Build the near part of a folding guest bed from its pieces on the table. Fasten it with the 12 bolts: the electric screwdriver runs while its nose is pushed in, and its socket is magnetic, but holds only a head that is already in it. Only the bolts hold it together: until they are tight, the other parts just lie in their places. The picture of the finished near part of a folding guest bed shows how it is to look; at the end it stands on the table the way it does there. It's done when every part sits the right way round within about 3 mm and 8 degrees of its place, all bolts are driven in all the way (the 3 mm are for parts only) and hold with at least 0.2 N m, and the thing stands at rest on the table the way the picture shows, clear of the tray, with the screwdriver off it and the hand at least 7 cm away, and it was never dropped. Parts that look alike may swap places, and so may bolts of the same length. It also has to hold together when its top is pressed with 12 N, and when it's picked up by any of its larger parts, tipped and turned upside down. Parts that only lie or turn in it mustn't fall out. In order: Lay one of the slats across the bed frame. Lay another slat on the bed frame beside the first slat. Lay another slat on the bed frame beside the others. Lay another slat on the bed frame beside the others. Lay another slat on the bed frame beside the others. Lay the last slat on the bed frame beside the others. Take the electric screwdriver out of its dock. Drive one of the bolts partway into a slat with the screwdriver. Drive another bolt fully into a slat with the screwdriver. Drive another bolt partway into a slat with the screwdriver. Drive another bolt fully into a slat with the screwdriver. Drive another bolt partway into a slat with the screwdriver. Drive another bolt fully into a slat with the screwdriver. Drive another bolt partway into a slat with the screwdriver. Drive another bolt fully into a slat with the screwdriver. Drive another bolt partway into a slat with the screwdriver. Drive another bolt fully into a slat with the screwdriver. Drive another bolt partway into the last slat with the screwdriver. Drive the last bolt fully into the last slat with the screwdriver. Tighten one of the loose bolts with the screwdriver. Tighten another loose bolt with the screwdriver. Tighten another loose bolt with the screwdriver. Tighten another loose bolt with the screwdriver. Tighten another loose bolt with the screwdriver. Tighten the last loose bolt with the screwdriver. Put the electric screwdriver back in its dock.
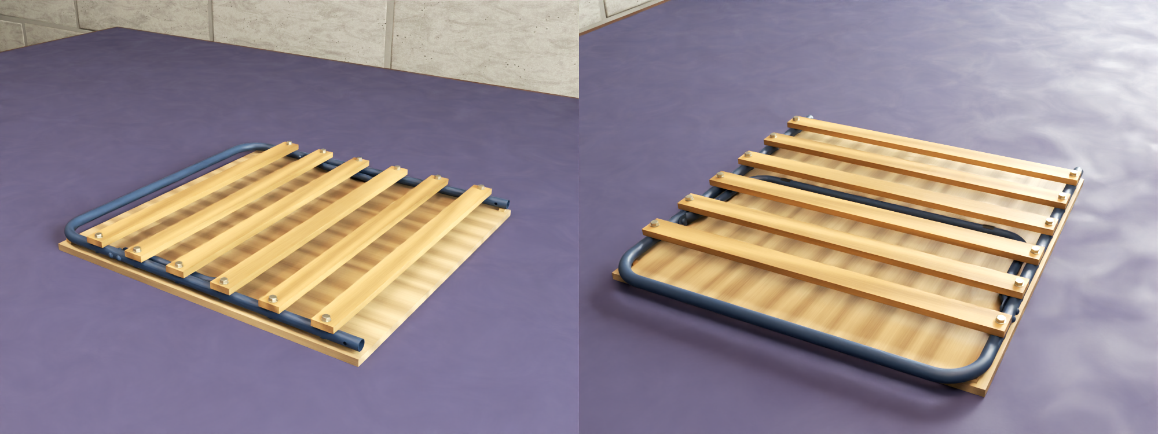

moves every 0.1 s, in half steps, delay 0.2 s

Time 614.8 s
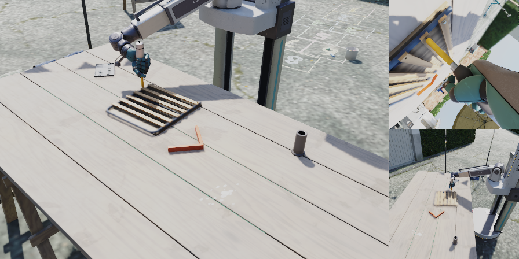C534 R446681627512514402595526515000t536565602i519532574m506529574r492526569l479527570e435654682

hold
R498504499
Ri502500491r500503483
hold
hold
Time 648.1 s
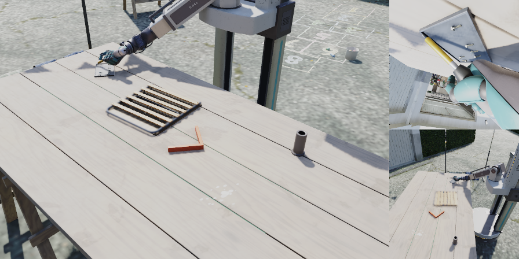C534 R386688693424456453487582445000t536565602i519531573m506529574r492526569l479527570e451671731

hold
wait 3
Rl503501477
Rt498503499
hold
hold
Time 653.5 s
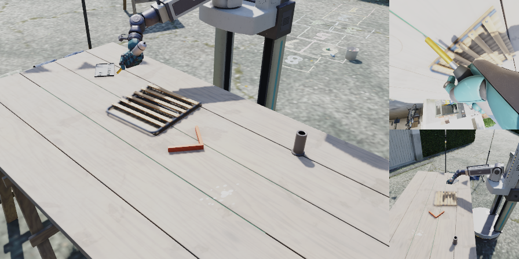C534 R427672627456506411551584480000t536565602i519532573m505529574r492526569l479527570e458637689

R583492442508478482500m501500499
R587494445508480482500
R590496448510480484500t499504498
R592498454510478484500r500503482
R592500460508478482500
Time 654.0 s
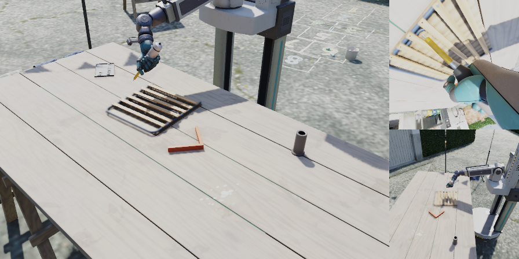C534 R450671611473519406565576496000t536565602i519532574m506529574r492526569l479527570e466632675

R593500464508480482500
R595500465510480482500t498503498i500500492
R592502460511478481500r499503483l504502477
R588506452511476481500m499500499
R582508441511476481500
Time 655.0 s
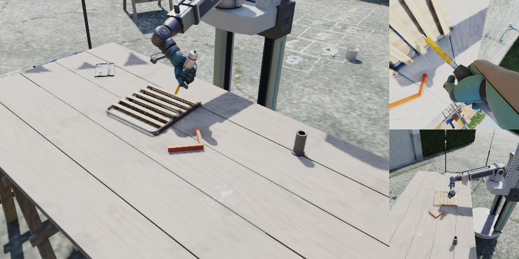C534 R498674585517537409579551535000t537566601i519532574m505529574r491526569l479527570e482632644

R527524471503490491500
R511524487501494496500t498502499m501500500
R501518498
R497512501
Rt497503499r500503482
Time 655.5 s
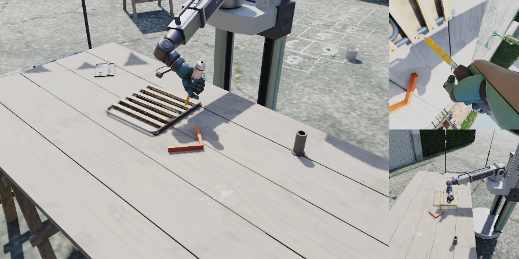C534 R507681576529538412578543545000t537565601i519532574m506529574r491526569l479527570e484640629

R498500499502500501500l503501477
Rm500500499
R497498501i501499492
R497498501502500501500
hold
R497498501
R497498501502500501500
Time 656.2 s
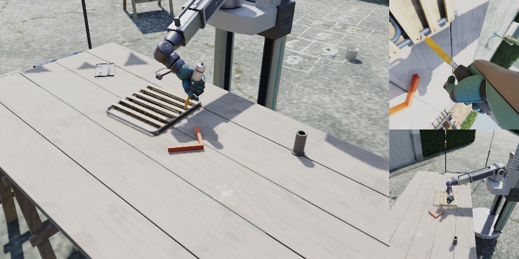C534 R507682576529538412578543545000t536565602i519531574m506529574r492526569l479527570e484641628

hold
Rm499500499
hold
hold
Rr501503483
hold
Rt498503498i501500491
Rm501500499
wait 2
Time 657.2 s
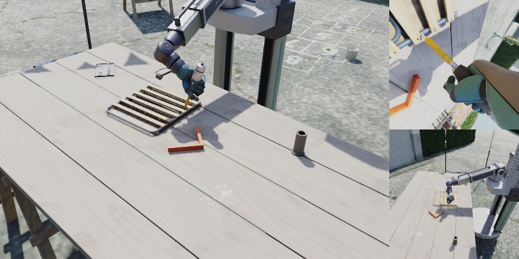C534 R506682576529539413578543545000t536565602i519531574m505529574r492526569l479527570e484641628

Rr500503483
hold
R496498499
R496498492
R496500488502500501500t499503499r499503483
R496502488
R496504492
R497504497
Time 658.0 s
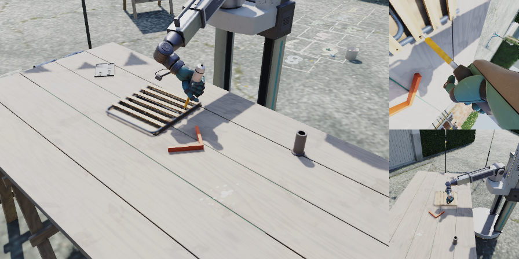C534 R506683574529539413578543545000t536565602i519531574m506529574r492526569l479527570e483641626

R498504499
hold
R500498500m499499499
hold
R498498499
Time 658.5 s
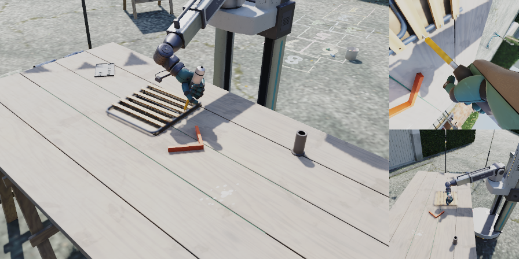C534 R506684573529539413578544545000t536565602i519531574m506529574r491526569l479527570e483642625

R499498497r500503483
hold
R497498501499500497500i502500491m500500498
R496496505498500495500t498504498
R493492508494500492500m501501499
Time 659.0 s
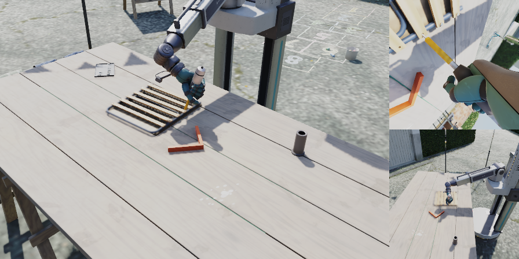C534 R506684572529539413578543545000t536565602i519531573m505528574r492526569l479527570e484642624

R489490509494500487500i501500491
R484490509493500485500
R482490509491500484500
R480490508491500484500t498504497
R482492511491500484500m500500499l503502477
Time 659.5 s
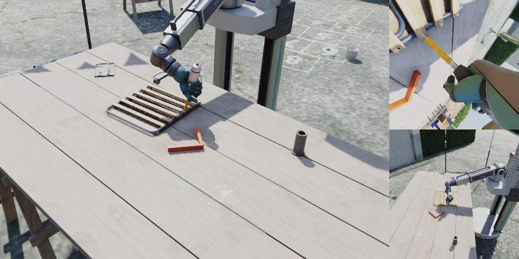C534 R504682574532531410582538543000t537565602i519531574m506529574r492526569l479527570e480645627

R482492511491500484500
R481490512491500484500
R481492512491498484500i500500491
R483494511494500487500
R492496506498500493500t498503499r500503483
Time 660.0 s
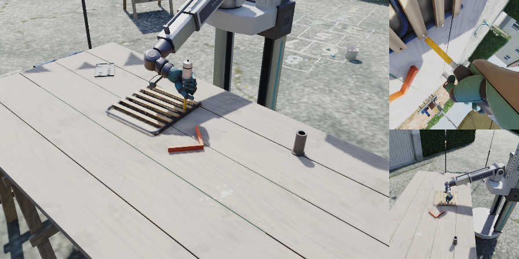C534 R500679577536517408587530539000t537566601i519531574m506529574r492526569l479527570e473650631

R497496501
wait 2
Rt497503498m500499499
hold
R498498499
R496498499
R494500498
R494502498
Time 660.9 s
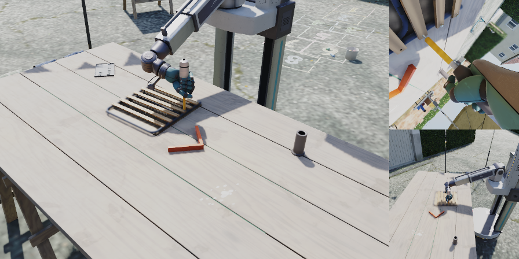C534 R499679578537513408588526539000t536566601i519531573m506528574r492526569l479527570e470653632

R496504499
R496504499t498502499i501500491m499500499
R499504502
R502502505
R501500504
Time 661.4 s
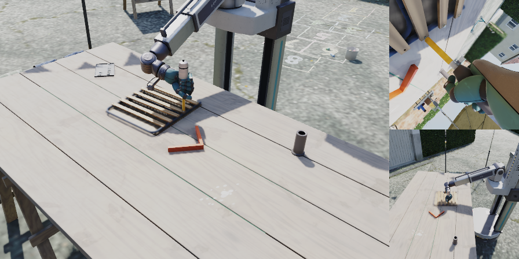C534 R498680577537513408588526539000t536565601i519531573m505528574r492526569l479527570e469654632

R496500499
R494500494m501501499
R494500492
R497500497t498503499
R499500504
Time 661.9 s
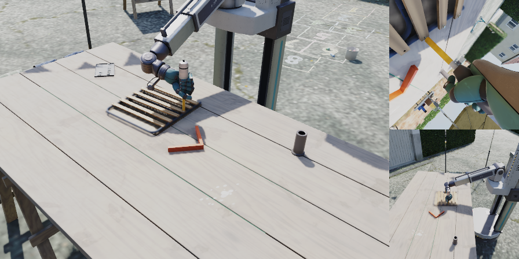C534 R498680577537514408588526539000t536565601i519531573m505529574r492526569l479527570e470654631

R499500508
R497500508i502500491
hold
R499500497m500500499
R500502494
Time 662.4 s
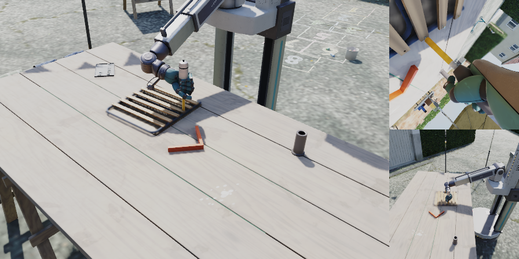C534 R498680577537513408588526539000t536565602i519531574m506529574r492526569l479527570e470654632

R503500492
R501500496t499504498
R497500501
R492500504r501503483
R492500506i501500491
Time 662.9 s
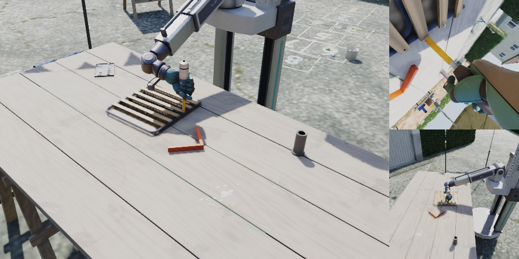C534 R498680576537514408588526539000t536565602i519531574m506529574r492526569l479527570e470653631

R495500502m500499499
R500500500
R503500499i500500491
R504500499r500503483
hold
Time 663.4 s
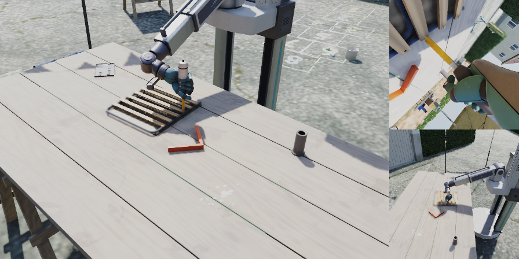C534 R498680577537514408588526539000t537565602i519531574m506529574r492526569l479527570e469654632

R498502499m500500499
R494502498
R492500497
hold
R500500500r499503483
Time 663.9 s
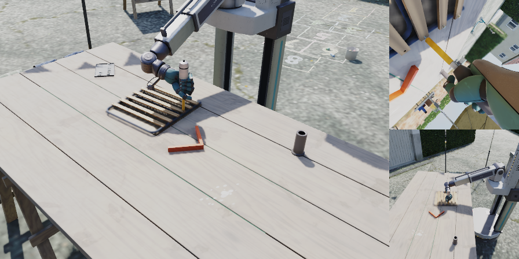C534 R498680577537514408588527539000t537565602i519531573m506528574r492526569l479527570e470653631

R501502503t498503498
R503502503l503501477
R499500502m500501499
R498500499t497504498
R497500497
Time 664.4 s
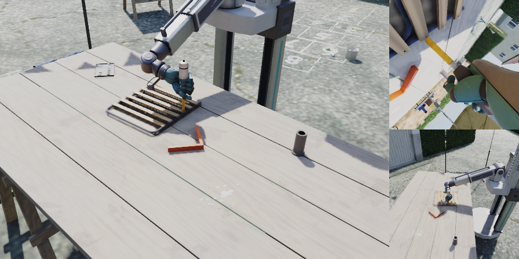C534 R498680577537514408588526539000t537565602i519531573m506528574r491526569l479527570e470653632

hold
Ri501500492r500503483
Rm500500499
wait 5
Rt498503499m500499499
Rr501503483
hold
R499500504
R498500506
R497500501i502500492m500500499
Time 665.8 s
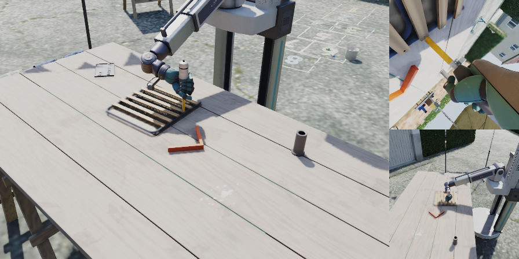C534 R498680577537514408588526539000t536565602i519531574m505528574r492526569l479527570e470653631

R498500495t498504498r500503483
R501502492
R503502492
R499500497
R494500504t498504497
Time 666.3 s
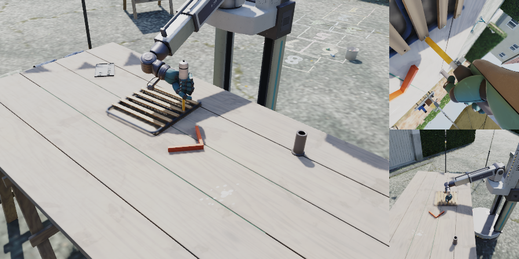C534 R498680577537514408588526539000t536565602i519531574m505528574r492526569l479527570e470654631

R494500506i501500491
R492500506l504502477
R496500501m500501499
R501500498
R505500498r499503483
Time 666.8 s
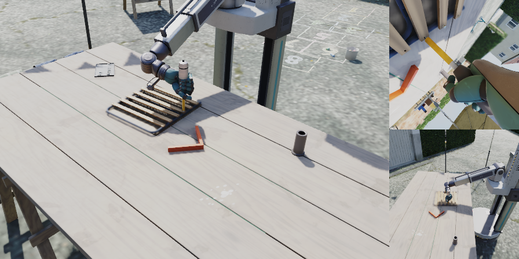C534 R498680577537514408588526539000t536566601i519531574m505529574r492526569l479527570e469654632

R505500498
R501500498l503501477
R496500499i500500491
R494500500t498503499m500500499
R492502497r500503483
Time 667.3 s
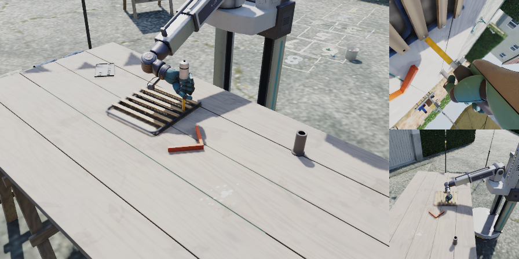C534 R498680577537514408588527539000t536566601i519531574m505529574r491526569l479527570e470653631

R496502499
R502500501
R506500502m500499499
R503502503
R499502502
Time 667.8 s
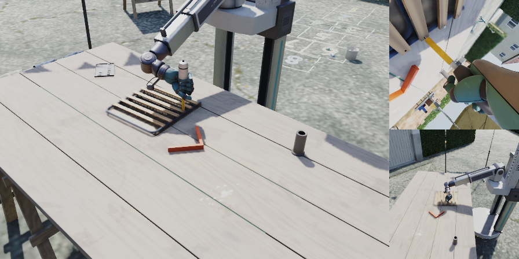C534 R498680577536514408588526539000t536565602i519531573m505529574r492526569l479527570e470653631

R496500499
R498500495
R498500495i501500492l503501477
hold
R499500502
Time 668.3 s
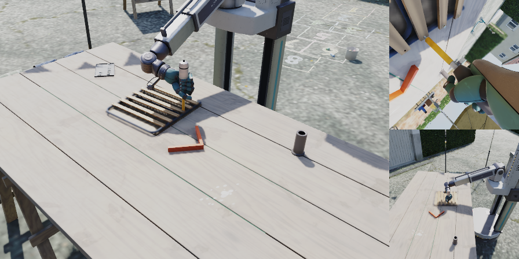C534 R498680577537514408588527539000t536565602i519531573m505528574r492526569l479527570e470653631

R499502504
R499502504m501500499
hold
R499500497
hold
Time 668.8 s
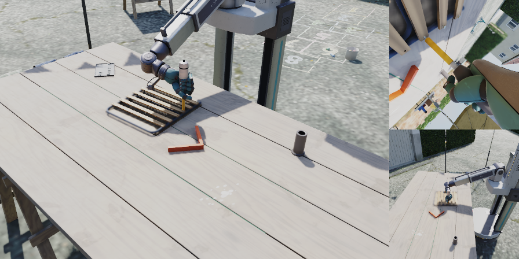C534 R498680577537514408588527539000t536565602i519531574m506528574r492526569l479527570e470653631

Rt498504498m500501499r501503483
hold
hold
Rm499500499r500503483
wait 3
Ri502501492
R498498499
R499494502
R499494502
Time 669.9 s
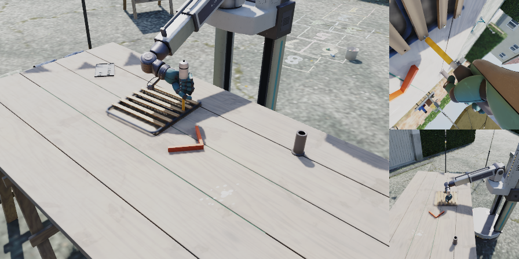C534 R498680577537514408588526539000t536565602i519532574m505529574r492526569l479527570e470653631

R502496501
R500500500i501500492
R500504500m501499500
R497504503r499503483
R494500506
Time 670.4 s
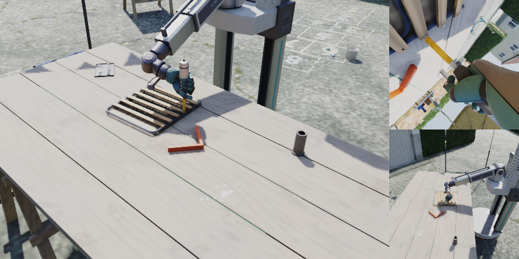C534 R498680577537513408588526539000t536565602i520532574m505529574r492526569l479527570e470653632

R494500504i500500491m500500499
R500500500
R503500497r500503483
R505500498
R503500499t498504497
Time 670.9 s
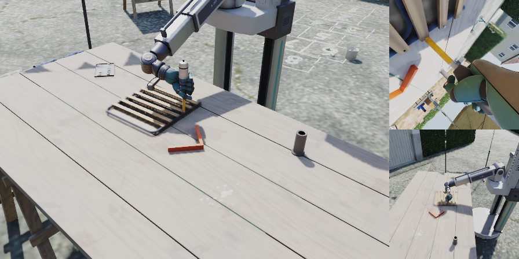C534 R498680577537513408588526539000t536565602i519532574m506528574r491526569l479527570e470654632

R497500501m500500499
R493500502l504502477
R491500501
hold
R497500501t498503499
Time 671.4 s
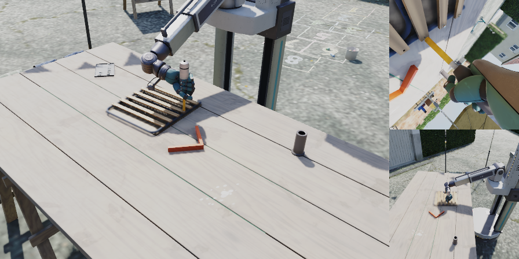C534 R499680577537513408588527539000t536566601i519532574m506529574r492526569l479527570e470654631

R502500501
R505500504i501499491m499501498l503501477
hold
R497500501t498503498
R494500498
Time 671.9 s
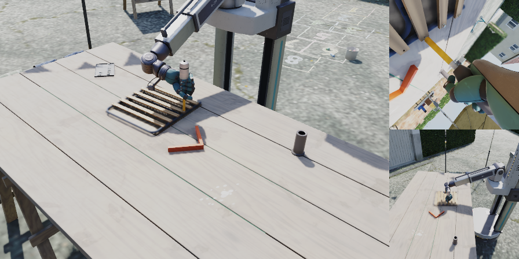C534 R499680577537513408588526539000t536565602i519532573m506529574r492526569l479527570e470654632

R493500495
hold
R497500501m501500499
R501500504
R500500506
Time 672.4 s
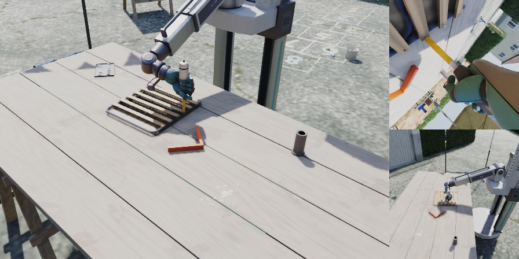C534 R498680577537514408588526539000t536565601i519531574m505529574r492526569l479527570e470654631

hold
R497500501r501503483
R497500497t498503499m500499499
R499500496
R499500497i501500491r500503483
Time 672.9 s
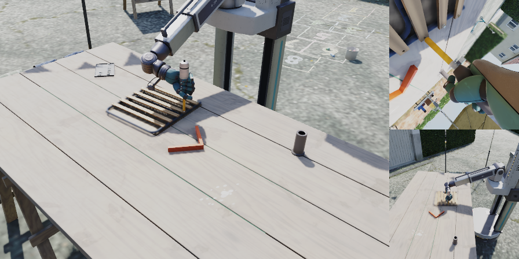C534 R499680577537513408588527539000t536565601i519531574m506529574r492526569l479527570e470654632

R497500501
R497498503
R494498504
R494500504
R497500501
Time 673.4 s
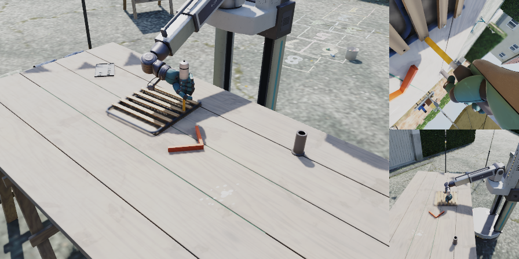C534 R499680577537513408588526539000t536565602i519531574m506528574r492526569l479527570e470654631

R500500500m500500499
hold
hold
hold
Rm499501499
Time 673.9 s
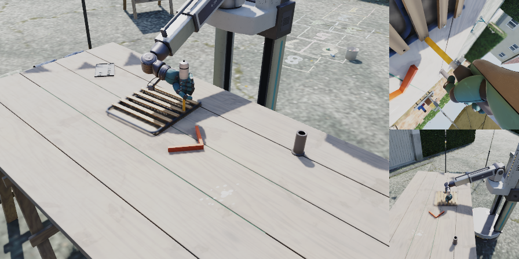C534 R498680577537513408588526539000t536565602i519531574m505529574r492526569l479527570e470654632

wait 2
Rt498504498r499503483
hold
Rm501500499
Rr500503483l503501478
hold
R498502499
hold
R498504499
Ri501501491m500499498
R501502498
R501502498
R499504497
Rm500500499
hold
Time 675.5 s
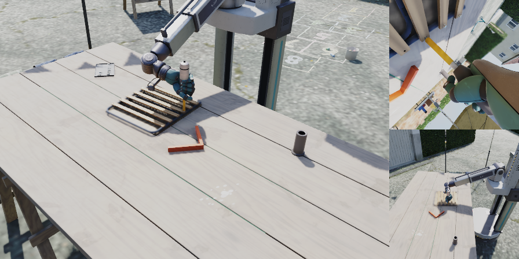C534 R499681577537514408588526539000t536565602i519532573m506529574r492526569l479527570e470654631

hold
hold
R498504499
hold
Ri501500491
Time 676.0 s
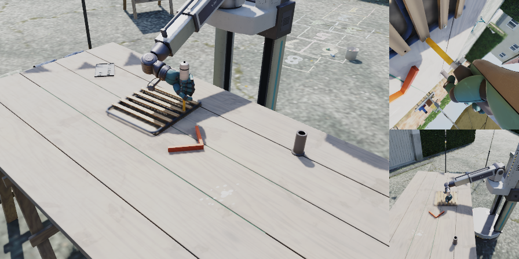C534 R499681576537515408588526539000t536565602i519532573m506529574r492526569l479527570e470654631

hold
Rr501503483
R498504499t498504497
hold
Rl503502477
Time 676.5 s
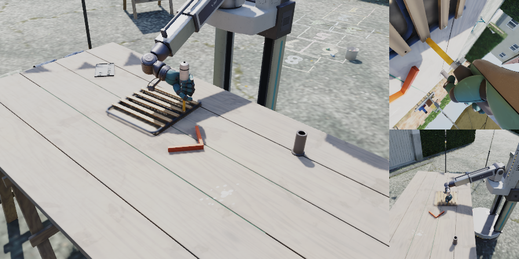C534 R499681576537514408588526539000t536565602i519532573m506529574r492526569l479527570e470654631

Rr500503483
hold
R499504497t499504499
hold
hold
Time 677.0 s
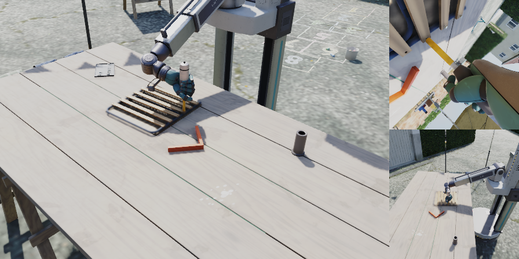C534 R499681576537514408588526539000t536566601i519532573m506529574r492526569l479527570e470654631

hold
hold
Rt498504497
hold
Ri501499492
